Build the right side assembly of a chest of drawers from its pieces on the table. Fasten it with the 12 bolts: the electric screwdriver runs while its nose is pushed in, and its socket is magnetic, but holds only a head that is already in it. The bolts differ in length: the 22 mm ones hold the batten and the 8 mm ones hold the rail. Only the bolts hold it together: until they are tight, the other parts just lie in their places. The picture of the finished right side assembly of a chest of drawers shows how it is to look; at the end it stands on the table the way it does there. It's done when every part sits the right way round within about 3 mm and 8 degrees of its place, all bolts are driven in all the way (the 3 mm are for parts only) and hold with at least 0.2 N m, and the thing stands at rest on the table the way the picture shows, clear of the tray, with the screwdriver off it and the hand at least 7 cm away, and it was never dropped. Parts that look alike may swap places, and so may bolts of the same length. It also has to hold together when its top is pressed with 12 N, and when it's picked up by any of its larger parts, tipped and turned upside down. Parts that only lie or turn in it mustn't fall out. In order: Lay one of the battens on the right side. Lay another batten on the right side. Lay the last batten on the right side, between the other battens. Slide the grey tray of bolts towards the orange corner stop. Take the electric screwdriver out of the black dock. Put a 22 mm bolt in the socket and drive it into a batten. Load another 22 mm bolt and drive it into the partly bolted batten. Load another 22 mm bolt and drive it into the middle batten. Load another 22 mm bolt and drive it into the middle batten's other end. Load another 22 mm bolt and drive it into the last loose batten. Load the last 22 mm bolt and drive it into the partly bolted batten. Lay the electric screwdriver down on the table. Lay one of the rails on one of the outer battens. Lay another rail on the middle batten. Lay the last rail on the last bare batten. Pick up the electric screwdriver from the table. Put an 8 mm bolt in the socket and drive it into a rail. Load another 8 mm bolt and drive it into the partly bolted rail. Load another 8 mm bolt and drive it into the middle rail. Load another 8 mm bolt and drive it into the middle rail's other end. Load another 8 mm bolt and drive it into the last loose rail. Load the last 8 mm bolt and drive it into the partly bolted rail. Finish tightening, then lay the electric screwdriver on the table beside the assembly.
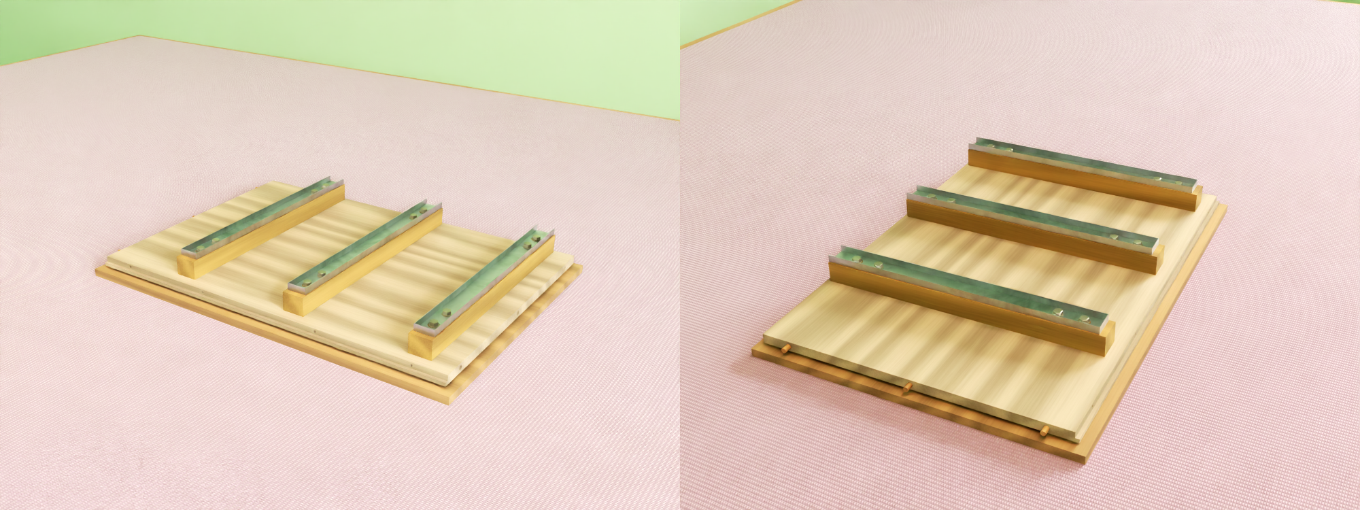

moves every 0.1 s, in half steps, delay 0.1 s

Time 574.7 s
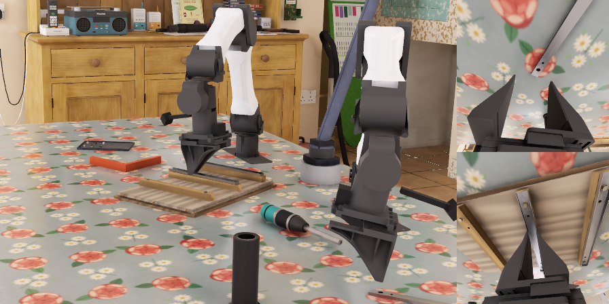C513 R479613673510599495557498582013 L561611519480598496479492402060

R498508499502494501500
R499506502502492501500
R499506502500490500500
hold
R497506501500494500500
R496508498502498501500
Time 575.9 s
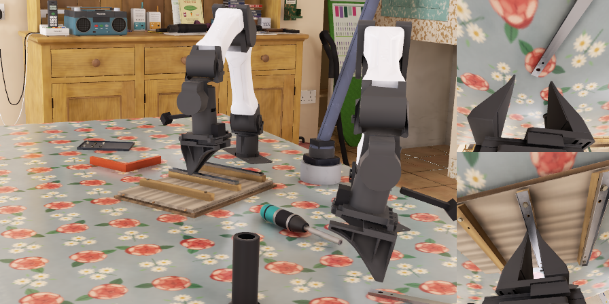C513 R479613673510599496557497582013 L561611519480598496479492402060

R497506497497500501500
R496506498497498501500
hold
hold
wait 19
R496508498499500502514
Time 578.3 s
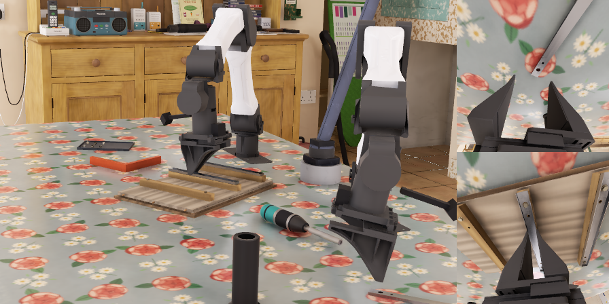C513 R479613673510599495557498582013 L561611519480598496479492402060

R496508498499500502504
hold
R497504497
R497502497
R499498497
R498492499
R502490501
R506490501
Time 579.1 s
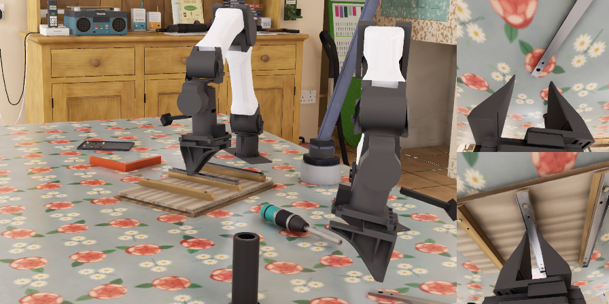C513 R479614673510599495557498582017 L561611519480598496479492402060

R507492503
hold
hold
R500498504
R497500501
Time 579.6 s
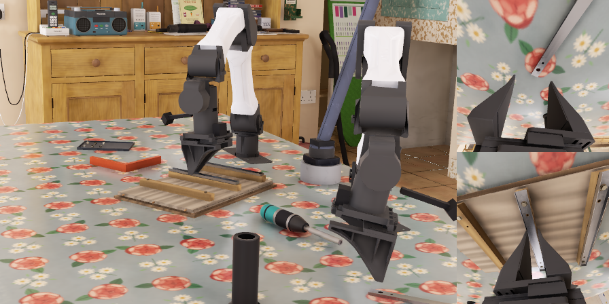C513 R480613673510599495556499583017 L561611519480598496479492402060

R492502499
R489502495
R489502491
hold
R493500495502500501506
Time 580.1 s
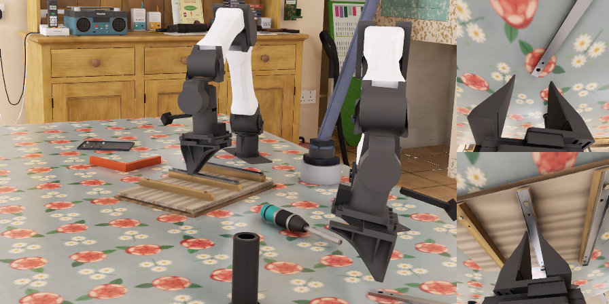C513 R479613672510599495557499582017 L561611519480598496479492402060

R498498499
R506496502500498500508
R508496506
hold
hold
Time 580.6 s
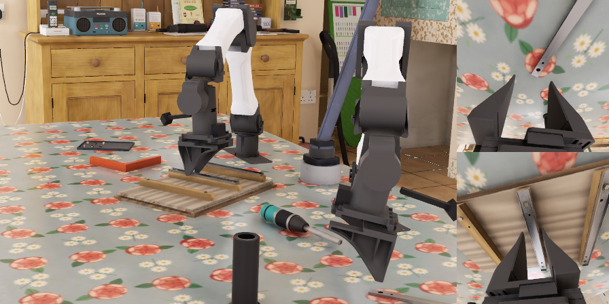C513 R480613672510599496557498582031 L561611519480598496479492402060

hold
hold
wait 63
L504502500501504498497
L507504494500506496500
L511506489499514493492
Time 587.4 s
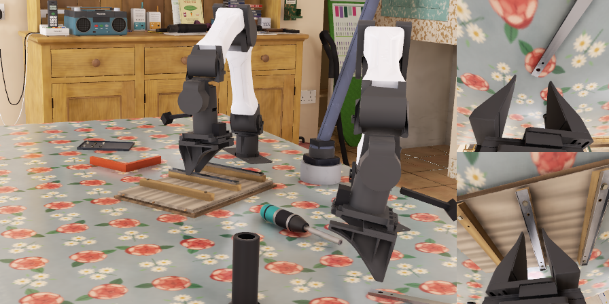C513 R480613672510599495556498583031 L561612519480598496479492403057

L518508484497524488500
L524512480495532485493
L527514477494536484500
L525520478495536485500
L519526482497530488500
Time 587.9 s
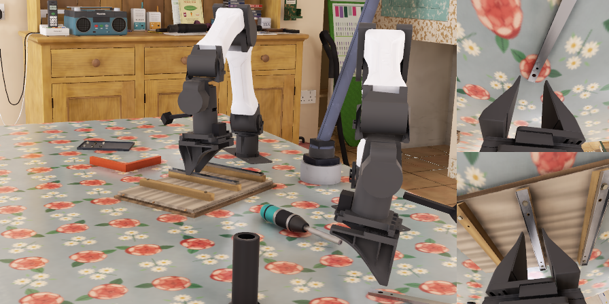C513 R480613672510599495556498583031 L564613517485599497467492406042

L513530486498524490500
L508530491
L506524492498510495503
L503518493
L503510493496504498495
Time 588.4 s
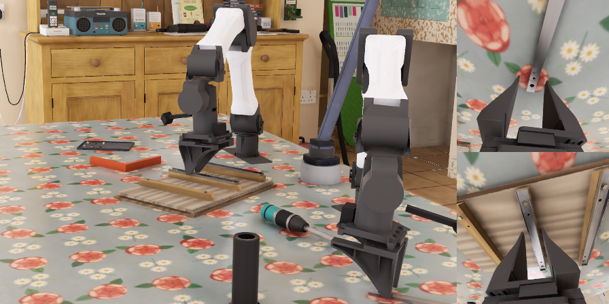C513 R480613672510599495556498583031 L565618516489599498457493410045

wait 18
L502502496
hold
L500504496
L500506496
hold
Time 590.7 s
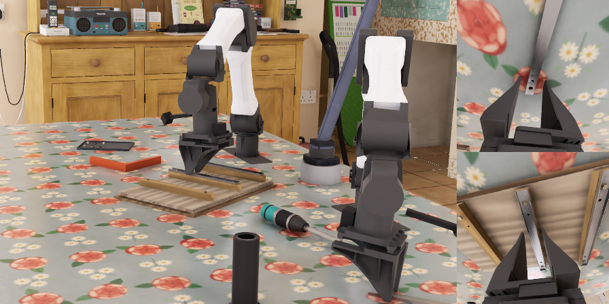C513 R480613672510599495556498583031 L565619515489599497456492411040

L502506496
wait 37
L502504496499502497460
hold
hold
hold
L502502496
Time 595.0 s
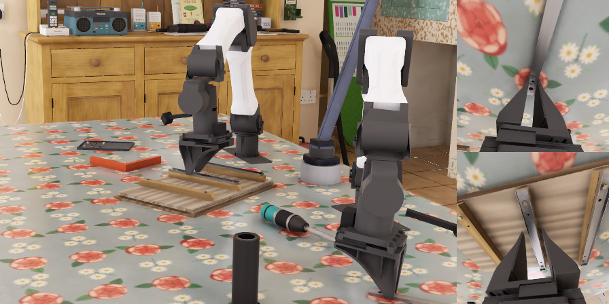C513 R480613672510599495556498583031 L565619515490599497456493411014

R498492499499502502500 L500490496
R498484499 L497474497497502501500
R498472499498502499500 L490452498496498505500
R500462500498504499500 L479436504496496509500
R503460499495508496500 L453428513493490517500
R505462498494510493500 L425430523491482527500
R509472493491516492500 L402436537491476535500
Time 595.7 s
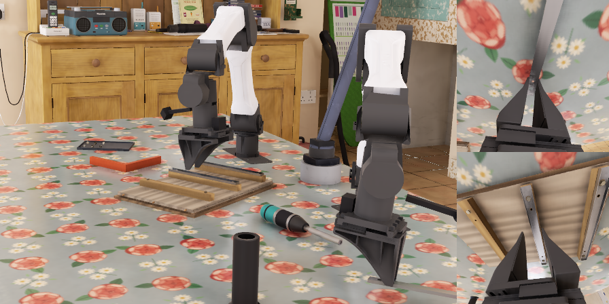C513 R479609671509599493557500582031 L563611514487599493456488411014

R510484487486520487504 L385440547492472544500
R513494479480524485500 L376440552493470551500
R514500473475526483500 L373438554494472556500
R513502464471528481500 L371438558496474559500
R511502459469528480500 L373436563501476559500
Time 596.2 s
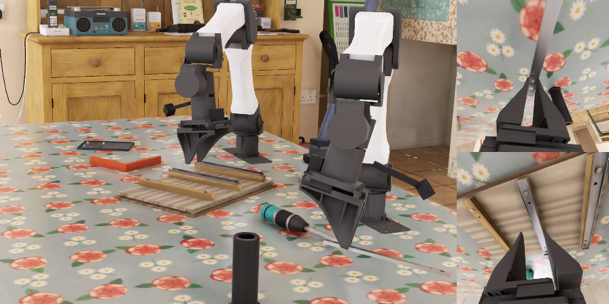C513 R480606670514598486565502576035 L544600523467593486470475408014

R511500455467528480500 L377432569506478561500
R511496453467528480503 L380428577511482561500
R511492453466528479500 L385428586514486560500
R514490452466528477497 L387430591516490559500
R513488453466526477500 L389432592519492558500
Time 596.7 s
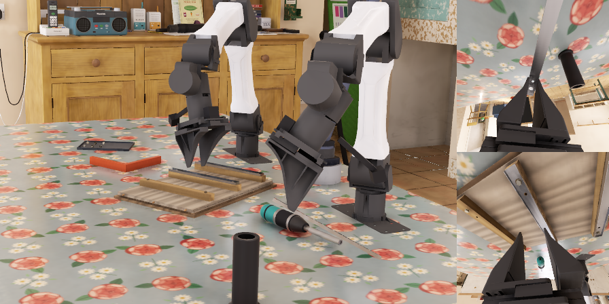C513 R482607666520593468577505564038 L524588538440579483487470405014

R513486453467524475500 L390432590520492556500
R513482453465522474500 L394430592522494555500
R515478454466522473500 L399428594523496553500
R517474455466520473500 L403428600526500552500
R516472457466520473500 L407428606528504551500
